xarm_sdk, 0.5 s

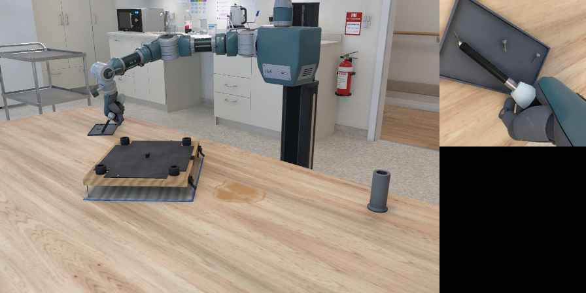R 525 -424 23, -56 45 -70, 20 -74 -64, 0, tips 35 64 103, 20 38 67, 6 37 67, -10 33 63, -22 32 59. Base. Camera 1442 988 472, -68 -66 -32, -69 72 -1
arm.set_servo_cartesian([525.4, -424.4, 23.0, -137.5, 18.9, 31.6])
arm.set_gripper_position(0)
arm.move_thumb(34.8, 64.2, 102.6)
arm.move_index(20.1, 38.1, 66.8)
arm.move_middle(5.5, 36.7, 67.2)
arm.move_ring(-9.6, 32.9, 62.6)
arm.move_little(-22.1, 31.8, 59.3)
base.move(0.0, 0.0, 0.0)

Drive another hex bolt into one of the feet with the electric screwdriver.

arm.set_servo_cartesian([524.8, -410.6, 22.7, -138.1, 18.3, 24.6])
arm.move_thumb(34.3, 64.7, 102.5)
arm.move_index(21.1, 46.1, 57.8)
arm.move_middle(5.4, 44.6, 60.9)
arm.move_ring(-9.6, 41.9, 55.6)
arm.move_little(-21.2, 39.8, 48.3)
base.move(-0.1, 0.0, 0.0)
